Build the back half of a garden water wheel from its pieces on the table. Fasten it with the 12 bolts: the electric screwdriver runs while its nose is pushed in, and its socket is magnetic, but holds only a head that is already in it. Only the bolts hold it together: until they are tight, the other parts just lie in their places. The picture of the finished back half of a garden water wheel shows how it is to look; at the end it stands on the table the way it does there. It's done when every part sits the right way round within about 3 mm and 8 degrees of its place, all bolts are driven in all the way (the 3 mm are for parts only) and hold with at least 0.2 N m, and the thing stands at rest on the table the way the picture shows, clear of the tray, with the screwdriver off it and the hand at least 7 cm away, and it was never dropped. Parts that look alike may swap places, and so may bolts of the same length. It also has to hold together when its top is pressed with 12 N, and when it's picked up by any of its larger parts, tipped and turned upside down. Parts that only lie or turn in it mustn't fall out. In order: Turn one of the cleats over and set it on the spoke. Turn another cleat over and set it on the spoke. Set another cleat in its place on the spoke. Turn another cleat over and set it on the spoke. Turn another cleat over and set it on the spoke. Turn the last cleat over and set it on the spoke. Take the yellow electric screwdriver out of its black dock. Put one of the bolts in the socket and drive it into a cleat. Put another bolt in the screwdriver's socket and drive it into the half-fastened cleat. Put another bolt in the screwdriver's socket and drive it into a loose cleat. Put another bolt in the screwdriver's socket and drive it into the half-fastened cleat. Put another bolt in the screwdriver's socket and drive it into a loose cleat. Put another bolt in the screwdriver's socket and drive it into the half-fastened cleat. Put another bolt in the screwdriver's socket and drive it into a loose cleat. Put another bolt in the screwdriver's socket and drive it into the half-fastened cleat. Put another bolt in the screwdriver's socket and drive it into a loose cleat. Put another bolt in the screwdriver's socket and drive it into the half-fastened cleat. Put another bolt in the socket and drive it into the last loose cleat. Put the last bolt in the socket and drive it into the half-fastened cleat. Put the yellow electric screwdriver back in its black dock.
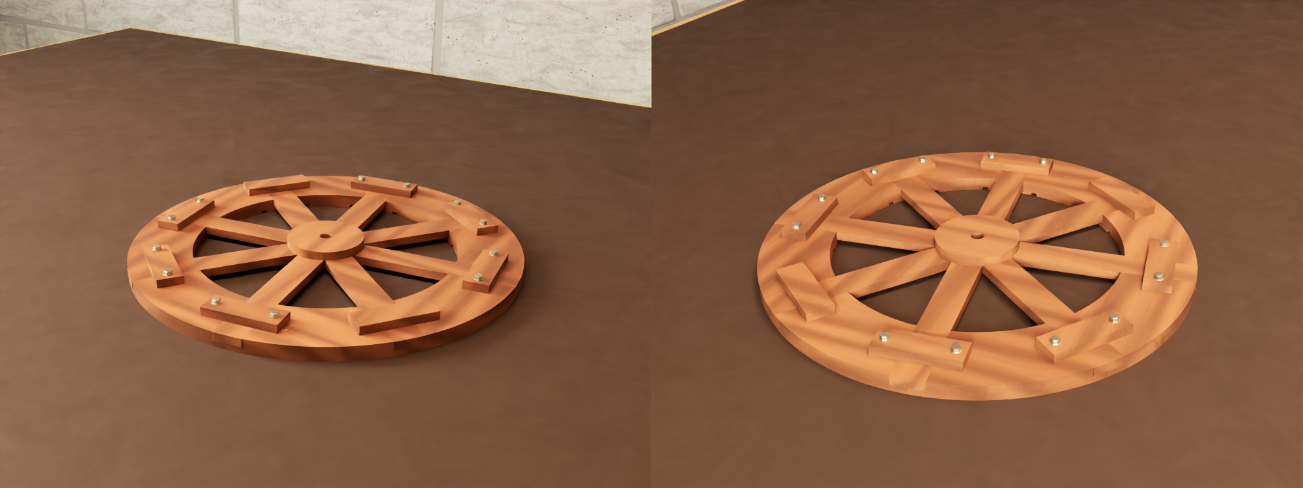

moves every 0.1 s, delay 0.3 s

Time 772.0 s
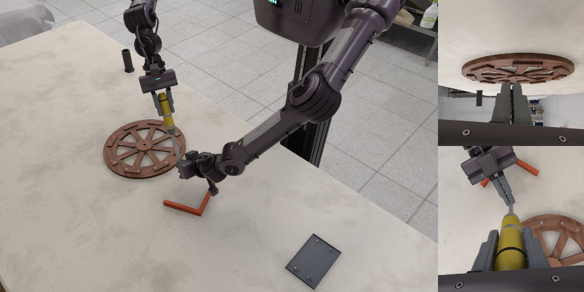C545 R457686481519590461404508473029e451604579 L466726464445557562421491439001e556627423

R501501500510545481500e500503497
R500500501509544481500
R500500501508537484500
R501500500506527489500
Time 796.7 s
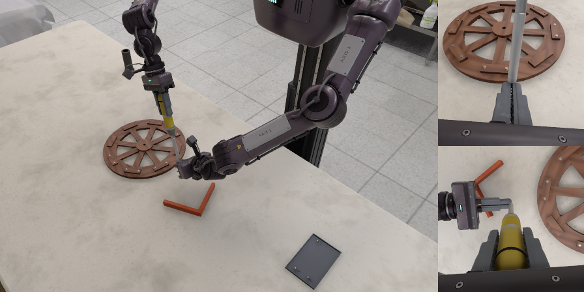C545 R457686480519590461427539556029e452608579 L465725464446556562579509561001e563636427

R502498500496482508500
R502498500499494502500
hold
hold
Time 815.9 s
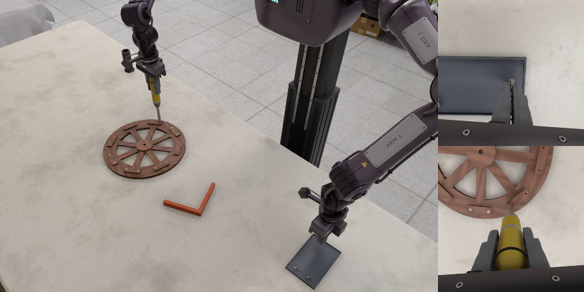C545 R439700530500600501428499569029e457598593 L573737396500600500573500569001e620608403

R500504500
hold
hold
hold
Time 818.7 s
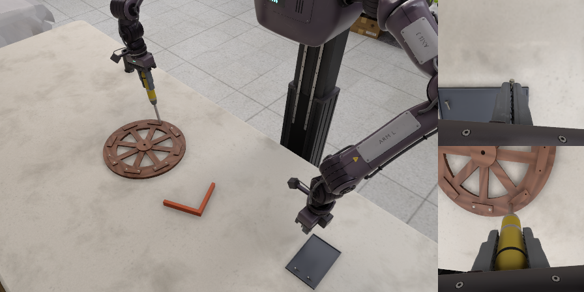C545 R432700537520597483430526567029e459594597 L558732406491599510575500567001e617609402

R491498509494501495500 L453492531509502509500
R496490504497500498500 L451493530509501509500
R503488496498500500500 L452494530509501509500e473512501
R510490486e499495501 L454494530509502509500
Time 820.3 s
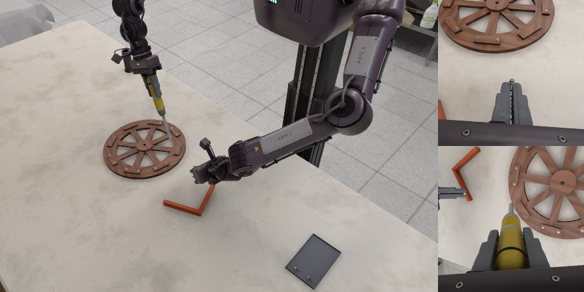C545 R449684498523590463433542561029e456598591 L474725458449562559579508561001e570633419

R513500477 L495500504
R508505487
R504506494
R502504498
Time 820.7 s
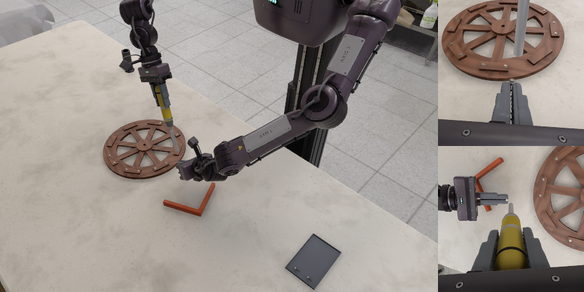C545 R456682483521590461432541560029e452605582 L465726464446556563579509560001e563636427

hold
R502499500500500501500
hold
R502498500 L502498500
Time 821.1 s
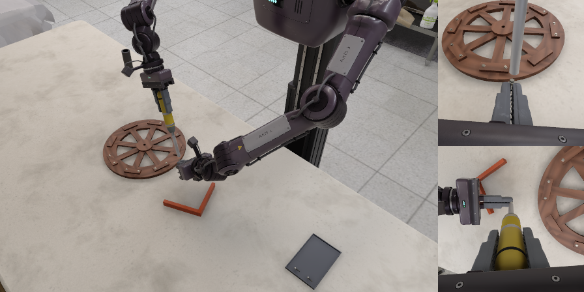C545 R457684481521590461432542560029e452607580 L465726464446556563579509560001e563636427

hold
hold
hold
hold
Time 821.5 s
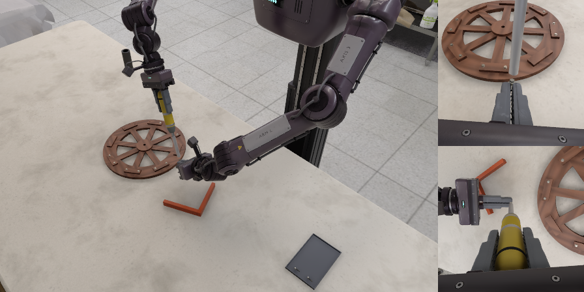C545 R457684481520590462432541560029e452607580 L466726464446556563579509560001e563636427

hold
L502499500
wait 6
R502500499
R502502498
R502503498
R502502498
R502501499499494503500
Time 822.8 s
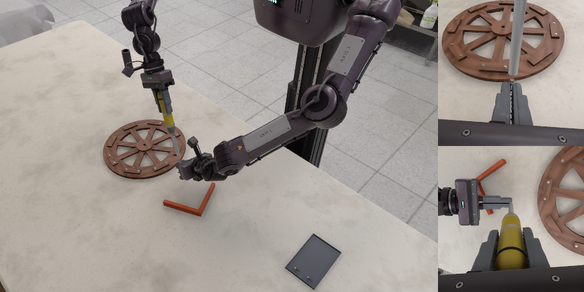C545 R457685481520590462432541560029e452607580 L466726464446556563579509560001e563636427

R502500500497484507500e498497496
R502499500494474511500
R502499500491464516500
R502499500490459518500
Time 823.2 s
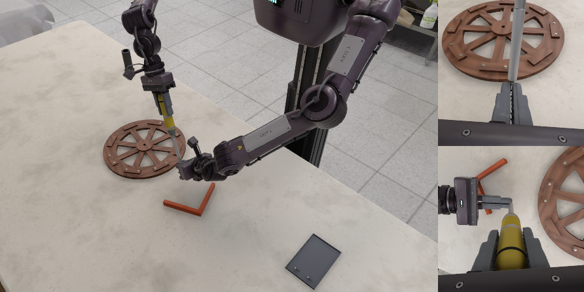C545 R457686480520590462423539551029e452607579 L466726464446556563579509560001e563636427

R502498500491458519500
R502498500491461517500
R502498500493469514500
R502499500497489505500
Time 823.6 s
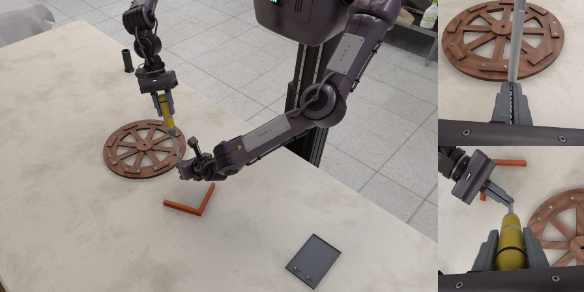C545 R457687480520590462402519494029e451606578 L466726464446556562579509560001e563635427

R501499500504518492500
R501499500508538484500
R501499500510544481500e499503497
R501500500510545481500
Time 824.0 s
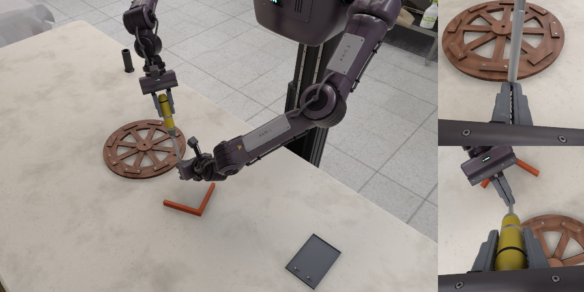C545 R458687480520590461403513480029e451606578 L466726464446556562579509560001e563635427

R501500500510545481500
R501499500508540483500
R501499501507531487500
R501499500504520492500
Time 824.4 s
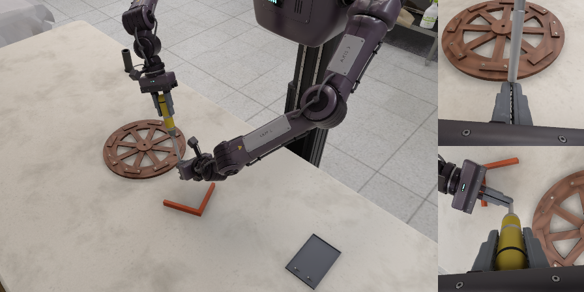C545 R457687480520590462420538547029e452607578 L466726463446556562579509561001e563636427

hold
R502499500500502499500
hold
hold
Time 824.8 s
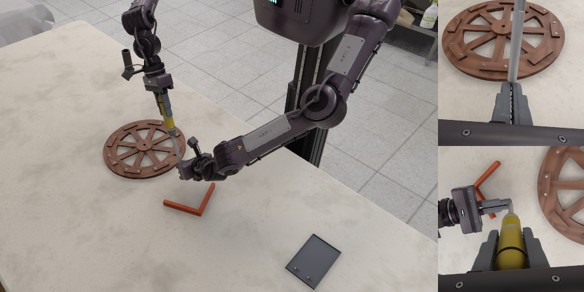C545 R457687480520590461445543571029e452608579 L466726463446556562579509561001e563636427

R502499500500499501500
R501498500498493504500
R501498500496484507500
R501498500494475511500
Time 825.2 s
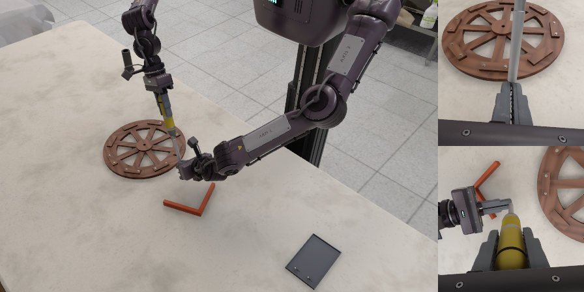C545 R457687480520590462445543571029e452608579 L466726464446556562579509560001e563636427

R502498499493468515500
R502499499492464516500
R502499500492464516500
R502499500494476511500
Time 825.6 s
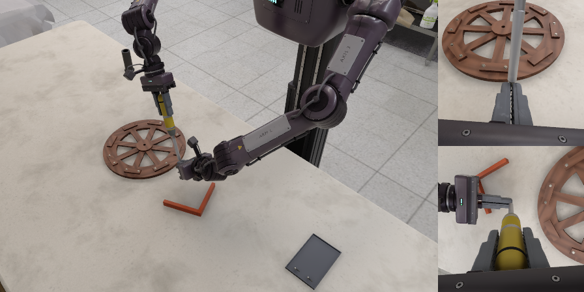C545 R457686480520590462418537543029e452608579 L466726464445556562579509561001e563636427

hold
R501499500
R501499500500500500500
hold
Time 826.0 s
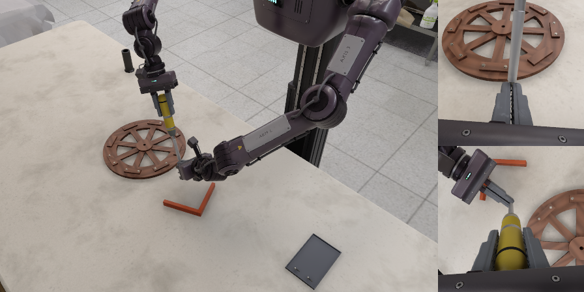C545 R457687480520590461403525508029e452607579 L466726464446556562579509561001e563636427

hold
R502499500500502500500
R502498500502512496500e498499497
R501498500505522491500
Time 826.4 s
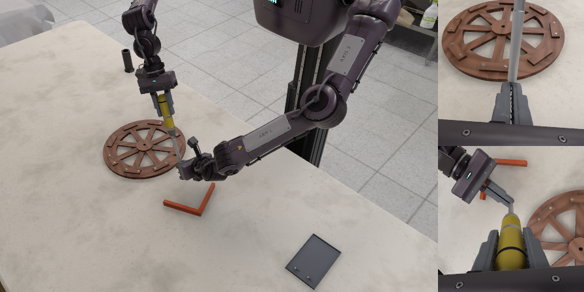C545 R457687480520590462404525508029e452607578 L466726464446556562579509560001e563636427

R501498500507532486500
R501498500508539484500
R501499501509541483500
R501499501508537484500
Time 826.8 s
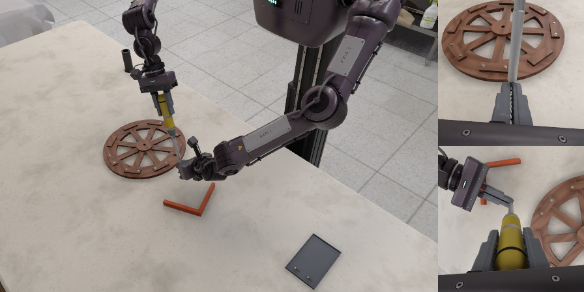C545 R457686480520590462415535539029e451607578 L466726464446556562579509561001e563636426

R501499500504522491500
hold
R501499500
hold
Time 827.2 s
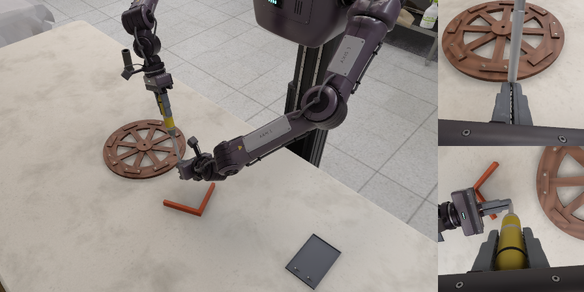C545 R457687480520590462452543576029e452608579 L466726464446556563579509560001e563636426

hold
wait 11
R501496501
R501495502499498501500
R501496501497489505500
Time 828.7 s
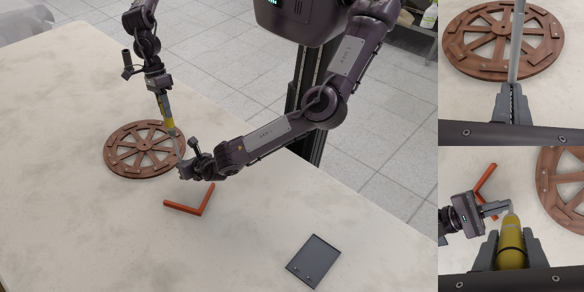C545 R457687480520590461454544577029e452609579 L466726464445556563579509561001e563636426

R502499499495478510500
R503500499493467514500
R502500500492460517500e497496495
R502499501491458519500
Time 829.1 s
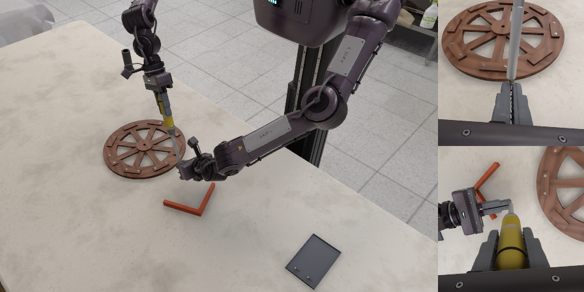C545 R457686480520590461438542566029e452608579 L466726464446556562579509560001e563636426

R502499501491459518500
R503499500493465516500
R503499499495478510500
R502500499501507497500
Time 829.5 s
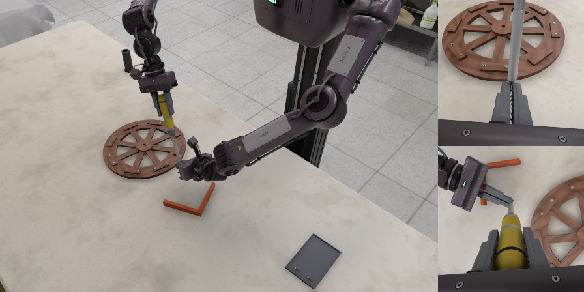C545 R457687480520590461406528518029e451606579 L466726463446556562579509560001e563636426

R502500500507532486500
R502500500509542481500
R501500500509545480500
R501500500510546480500e500503498
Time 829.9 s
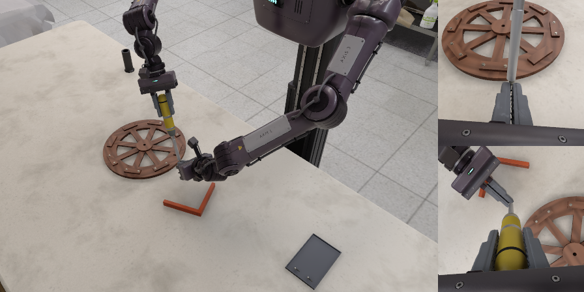C545 R457687480520590462405527515029e451607578 L466726463446556562579509560001e563636426

R502500500510543482500
R502500499508535485500
R502500499505525490500
R503500500502513495500
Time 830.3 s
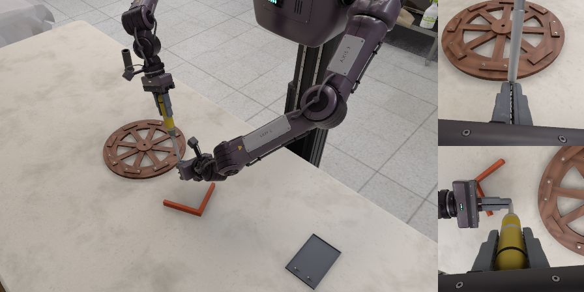C545 R457687480520590462447543573029e452608579 L466726463446556562579509560001e563636426

hold
hold
R502500499
hold
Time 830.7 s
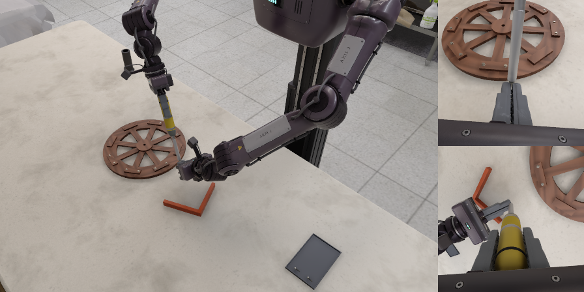C545 R457687480520590462470543585029e452609579 L466726463446556562579509560001e563636426

R502499500499495502500
R502498501497486506500
R501498501494477510500
R501497500493469513500
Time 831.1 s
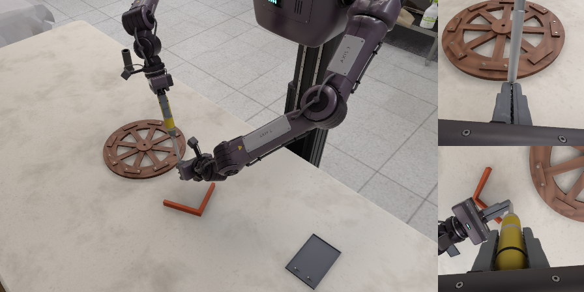C545 R457687480520590462469543585029e452609579 L466726463446556562579509561001e563636426

R501497500492464515500
R502498499492463516500
R502498500493472513500
R502498500497487506500
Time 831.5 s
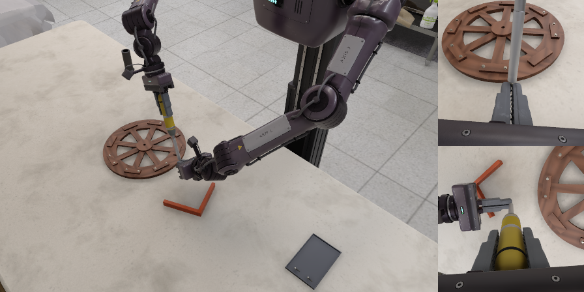C545 R457686480520590462428540556029e452608579 L465726464445556563579510560001e563636426

hold
hold
hold
hold
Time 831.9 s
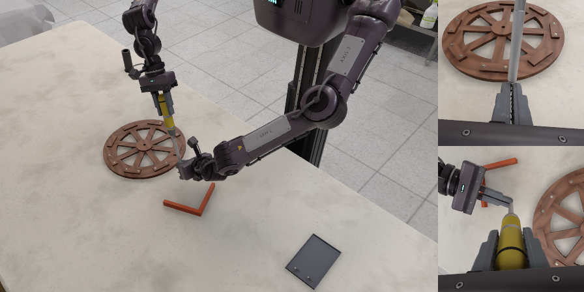C545 R457686480520590462412534533029e452607579 L466726464446556563579509560001e563636426

R501498501501508497500
R501498501504519492500
R501498501506529487500e499501497
R501499500508536484500
R501499500509540483500
R502499500509540483500
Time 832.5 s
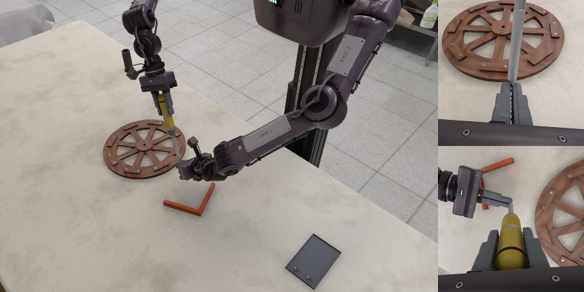C545 R457686480520590462423539551029e452608579 L466726464446556563579509560001e563636426

R502499501506527488500
R501499500501510495500
R501499500500502499500
hold
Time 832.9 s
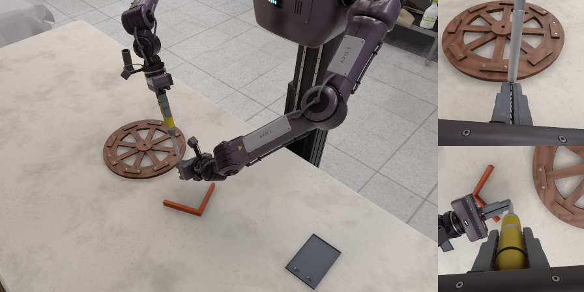C545 R457687480520590462474542587029e452609579 L466726464446556563579509560001e563636426

hold
hold
hold
hold
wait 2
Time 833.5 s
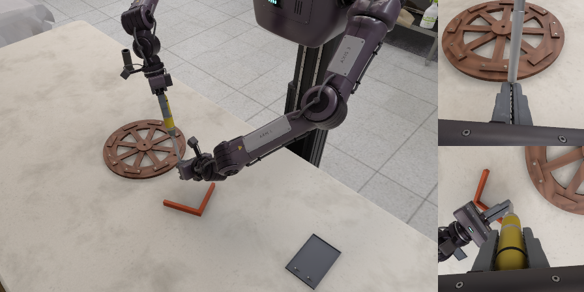C545 R457687480521590462479542588029e452609579 L466726464446556563579509560001e563636426

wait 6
R502498501499497502500
R502497501499493503500
R503498500497486506500
R502499498495478509500
R501499499493469513500
R501499499491461517500
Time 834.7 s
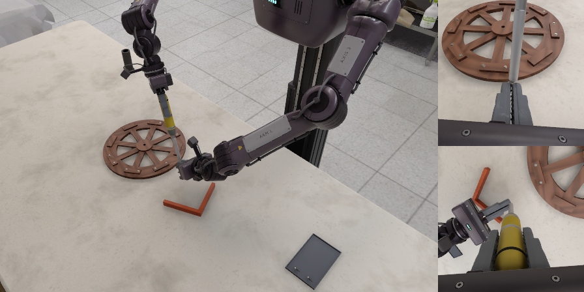C545 R457686480521590462471543585029e452609579 L466726464446556563579509560001e563636426

R502499500490458519500e498494497
R504499501490458518500
R503499501492464515500
R503499500494474511500
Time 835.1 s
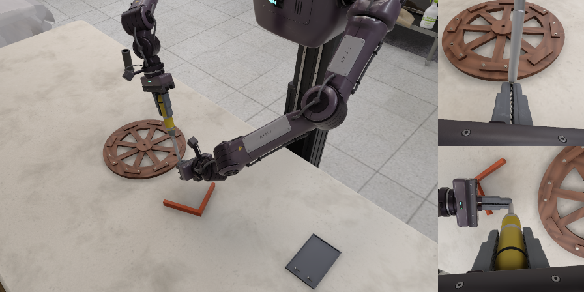C545 R457687480520590462420537546029e452607578 L466726463446556562579509560001e563636427

R502499499500500500500
R501500499507528488500
R501500500509541482500
R501501501510545481500
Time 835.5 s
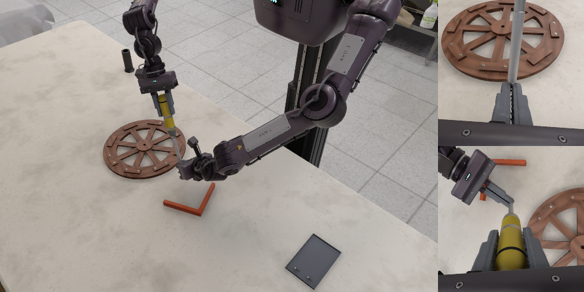C545 R458687480520590462405528516029e451607578 L466726464446556562579509560001e563636427

R502500501510545481500
R503500501510544481500e500504498
R503500500509537484500
R502500499506527488500
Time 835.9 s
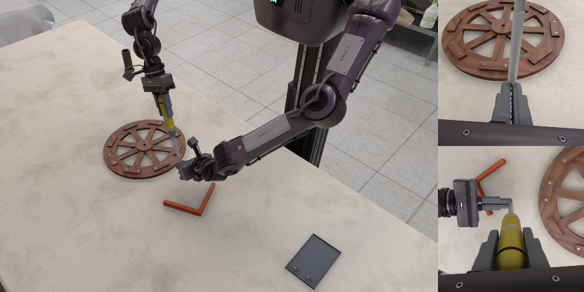C545 R457687480520590462446543572029e452609579 L466726463446556562579509560001e563636427

R501499500503514493500
R502499500
hold
R502499500500500500500
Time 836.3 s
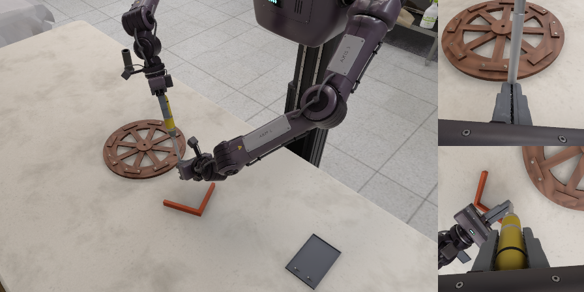C545 R457687480521590461489541590029e453610579 L466726463446556562579509560001e563636426

hold
R502499500
R502499500500498501500
R502499500498490504500
R502498501496481508500
R502498501494472512500
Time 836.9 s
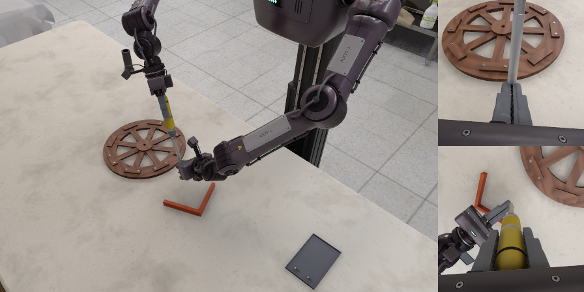C545 R457687480520590462488541590029e453610579 L466726464446556562579509560001e563636427

R502498500493466514500
R501499500492463515500
R501499500493466514500
R501498500496480509500
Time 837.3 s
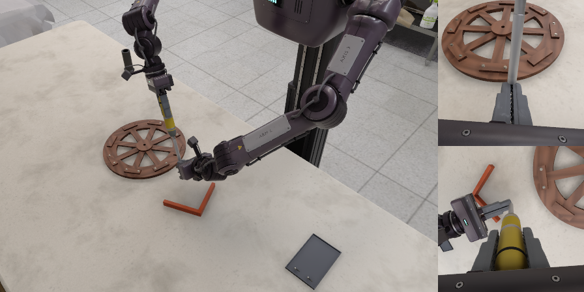C545 R457687480520590462448543574029e452609579 L466726464446556563579509560001e563636426

hold
hold
hold
hold
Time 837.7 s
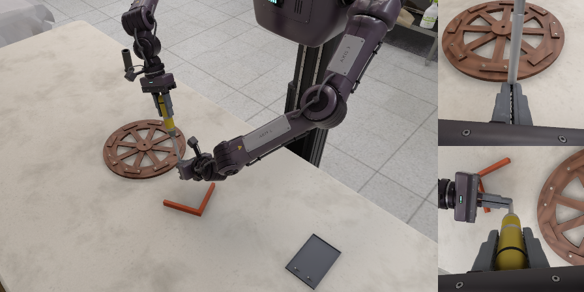C545 R457687479520590462422539550029e452608578 L465726464446556563579509561001e563636427

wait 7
L502499500500500500514
L502499500500500500508
hold
hold
hold
hold
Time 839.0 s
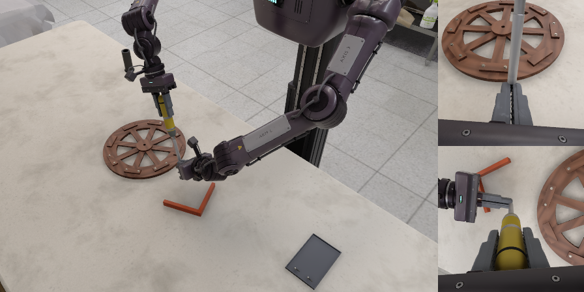C545 R457687480520590462423539550029e452608578 L466726464446556563579509561008e563636427

hold
R501495501 L503497499
R499492505 L506495495
R494491516502501501500 L513494487498499498500
R489492528504503502500 L521493479497499496500
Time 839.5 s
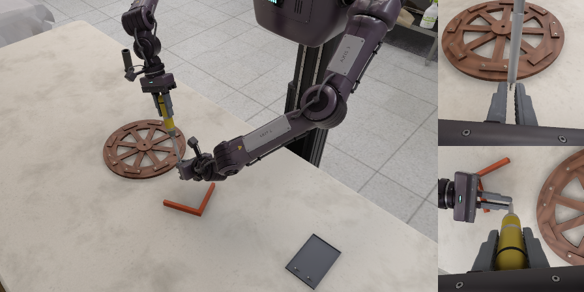C545 R457687480520590462422538550029e452608578 L466726464446556563579509560009e563636426

R483494538506505502500 L529492473496499494500
R480498547509506503500 L534492469495498492500
R478501550509506504500 L537494466494497491500e524482475
R478501550509506504500 L538495464493497490500
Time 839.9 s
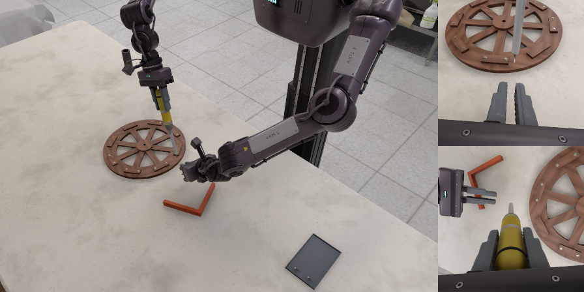C545 R453684488517592465423535554029e453602585 L472724457447560560579508561009e571633418

R477502551509507504500 L540496462493497489500
R476502550509507504500 L540497462493497490500
R476502549509507504500 L541500464493497490500
R478503546508506505500 L542502465493497490500
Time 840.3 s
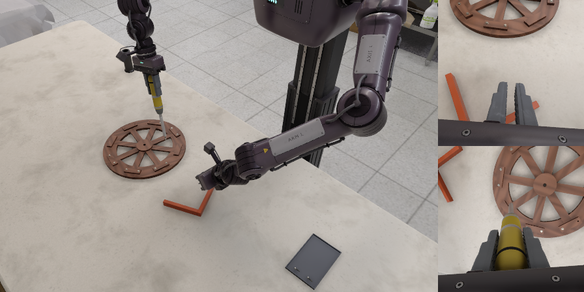C545 R443685510509597477428522565029e458594595 L488721441454573551576503564009e584624408

R483508538506505504500 L541502464492497490500
R488510527505504503500 L541502464492496490500e515484492
R494508514 L540504464492496490500
R499505504 L540506462492496490500
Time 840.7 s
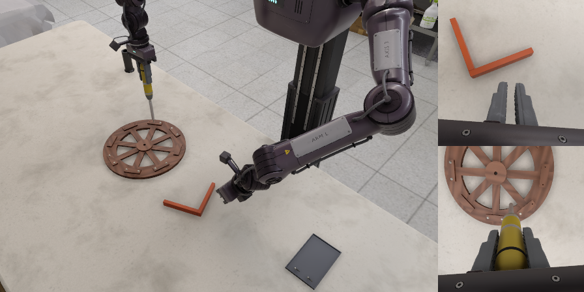C545 R432687531501599489433509574029e461587600 L506721425464584540573499568009e594618403

L539509461492496491500
L538511461492496491500
L537511463492496491500
R501498500 L536510465491496491500
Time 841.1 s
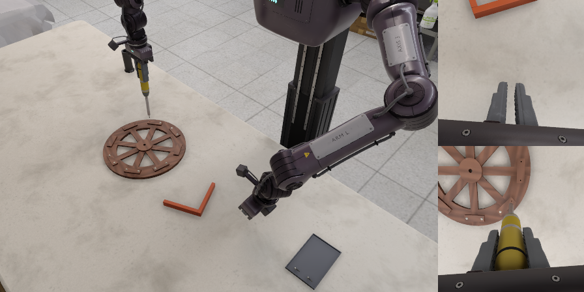C545 R429691536499600492435506576029e461588600 L523724409476593527568497573009e600613401

L537510464491496491500e501496498
L536511464491496492500
L535513466491496492500
L533515471493496493500
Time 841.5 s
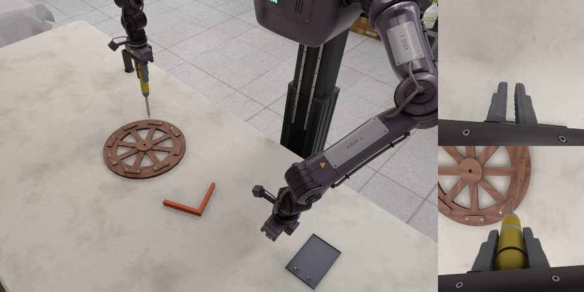C545 R429691536499600492435506576029e461588600 L539729393487598514563497577009e603611400

L523515479495497495500
L514513488496499497500
L506509496
L501505499
